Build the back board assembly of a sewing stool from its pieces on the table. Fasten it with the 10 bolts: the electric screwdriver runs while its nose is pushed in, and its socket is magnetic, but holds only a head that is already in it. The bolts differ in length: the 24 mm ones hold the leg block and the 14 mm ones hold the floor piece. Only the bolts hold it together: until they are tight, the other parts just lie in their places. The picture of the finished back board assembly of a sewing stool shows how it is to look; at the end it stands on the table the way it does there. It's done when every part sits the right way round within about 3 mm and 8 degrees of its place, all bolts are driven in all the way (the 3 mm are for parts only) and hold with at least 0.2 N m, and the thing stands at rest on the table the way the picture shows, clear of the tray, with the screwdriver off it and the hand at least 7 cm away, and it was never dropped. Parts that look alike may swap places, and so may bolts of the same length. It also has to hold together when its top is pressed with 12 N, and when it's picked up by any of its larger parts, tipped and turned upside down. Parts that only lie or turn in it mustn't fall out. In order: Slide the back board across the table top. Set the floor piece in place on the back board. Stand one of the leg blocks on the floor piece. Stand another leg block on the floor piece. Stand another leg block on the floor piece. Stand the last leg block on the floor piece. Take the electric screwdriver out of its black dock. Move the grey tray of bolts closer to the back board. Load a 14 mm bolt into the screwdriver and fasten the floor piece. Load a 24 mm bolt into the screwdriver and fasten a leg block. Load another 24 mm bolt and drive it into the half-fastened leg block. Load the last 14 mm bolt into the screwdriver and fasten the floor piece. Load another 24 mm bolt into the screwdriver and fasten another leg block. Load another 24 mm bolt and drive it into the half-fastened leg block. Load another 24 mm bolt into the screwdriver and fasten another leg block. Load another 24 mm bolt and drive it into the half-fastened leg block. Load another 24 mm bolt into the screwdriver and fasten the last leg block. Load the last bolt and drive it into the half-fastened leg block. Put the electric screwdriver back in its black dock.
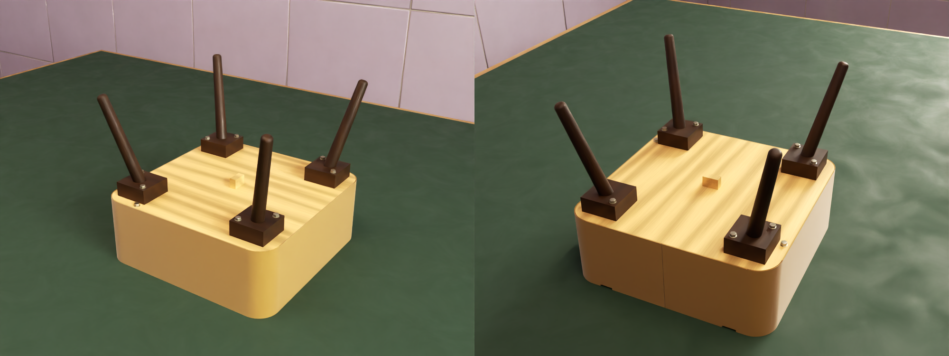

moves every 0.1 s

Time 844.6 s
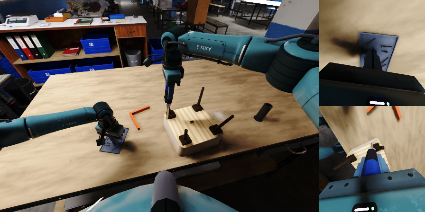C543 R513588363502600503487498599032e566528311 L452650335501600504404500529002e393566292 E502543

hold
hold
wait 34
R500504500499497500500 L500499500
R500501500499494500500 L500495500
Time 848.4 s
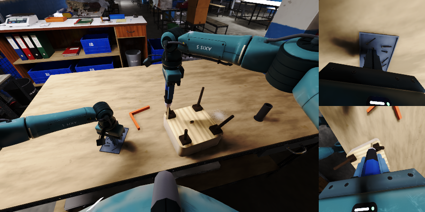C543 R513587363502600502486498599032e566528311 L452650334501600503404500529002e392566292 E502543

R500486500500494500500 L500487500
R500467500 L501479500500499499500
R497463492499500504500 L503477499500494497500
R491474480498501509500 L507479498501488493500
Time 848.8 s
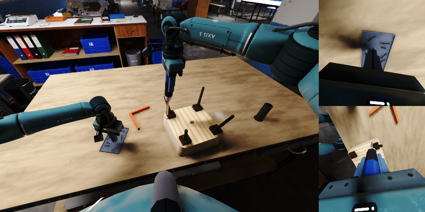C543 R512577361500600502481498598032e567524310 L453642334503600504403502525002e390563291 E502543

R487489469497502513500 L512484498501480489500
R484497462495503516500 L517489497500474486500
R484501461495503516500 L519492497498471483500
R486502464495503515500 L521493497496470481500
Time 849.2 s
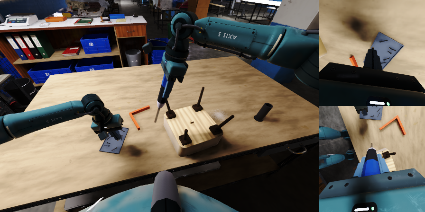C543 R505575346478598497485500599032e580526307 L462635336521597508403522490002e386563286 E502543

R489502472496502512500 L520493497494470481500
R494502482497501507500 L521492496493470481500
R497500491498500504500 L520493496491471480500
R498500497 L519493496489472480500
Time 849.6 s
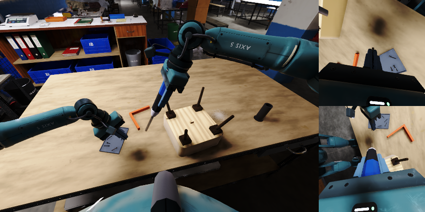C543 R502576337466594493486502599032e586530305 L472629338544589512428543446002e383566280 E502543

L519493496487473479500
L520492496486474479500
L519492496484476479500
L519492496483477478500
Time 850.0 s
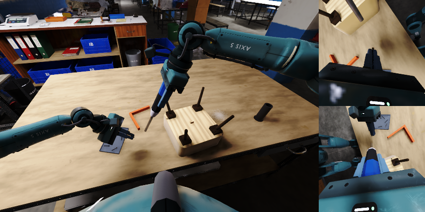C543 R502577337466594493486502599032e586530306 L480624339565575516470544415002e381569275 E502543

L519492497481479478500
L519491496480480477500
L517491497481483479500
L515491497482486482500
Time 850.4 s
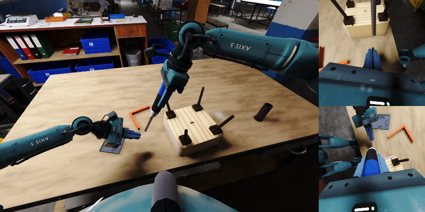C543 R502577337466594493486502599032e586530305 L486619340581555519509519402002e381574271 E502543

L511493497486490486500
L507495498491494491500
L503498499496498495500
hold
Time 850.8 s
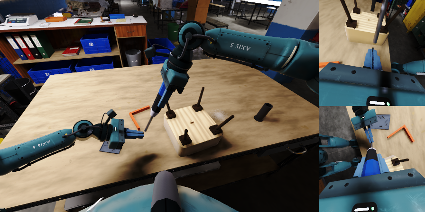C543 R502577337466594493486502599032e586530306 L488617340587545520521502402002e382577269 E502543

hold
L501500500500500500500
hold
hold
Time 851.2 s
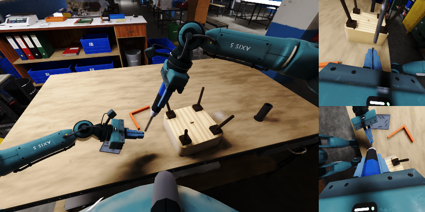C543 R502577337466594493486502599032e586530305 L489617340587545520521502402002e382577269 E502543

hold
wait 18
L502497500e499496504
L505495501
L504494501
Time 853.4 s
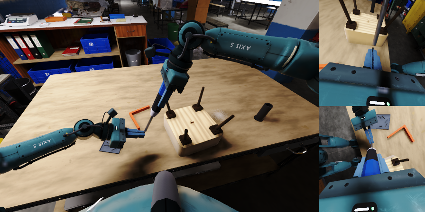C543 R502576337466594493486502599032e586530305 L490616340587545519521502402002e382576271 E502543

L503494500
L501495500
L501496500
L501496500
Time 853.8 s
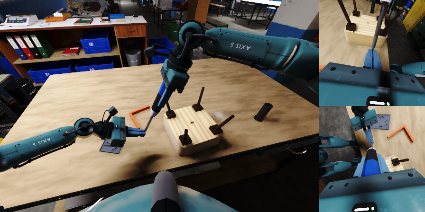C543 R502576337466594493486502599032e586530305 L490614340587545520521502402002e382575271 E502543

L502495500
L503493500
L503492500
L503493501
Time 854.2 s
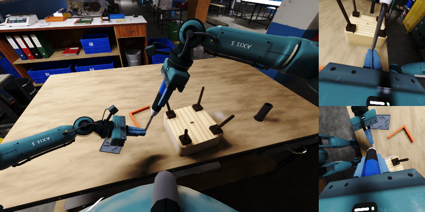C543 R502576337466594493486503599031e586530305 L491612340587546519521502402000e382574272 E502543

L504494501
L503497501
L502496501
L501496501
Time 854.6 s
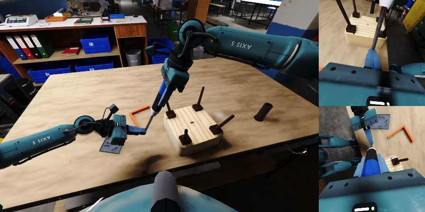C543 R502576337466594493486502599032e586530305 L491612340587546519521502402000e382574272 E502543

L501495500
hold
L501495500
hold
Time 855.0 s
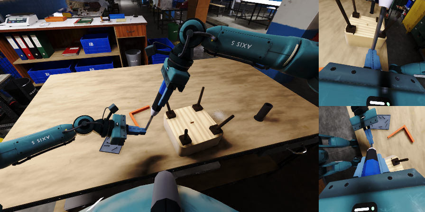C543 R502575338466594492486503599032e586530305 L491611340587546519521501402000e382573272 E502543

R499503499 L502497501
L501500500
R499503499501500500500 L500502499
L499502500
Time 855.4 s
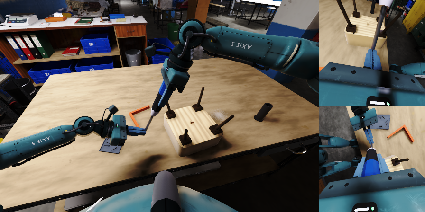C543 R502576337466594493486502599032e586530305 L491612340587546520521502402002e382574272 E502543

R499501500
R500500500 L501499500
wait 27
L501500500500500500507
hold
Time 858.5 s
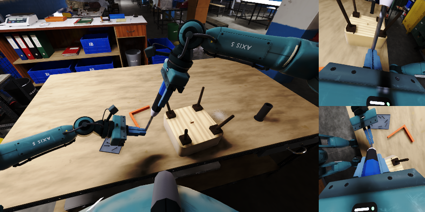C543 R502576337466594493486502599032e586530305 L491613340587546520521502402002e382574272 E502543

hold
hold
hold
hold
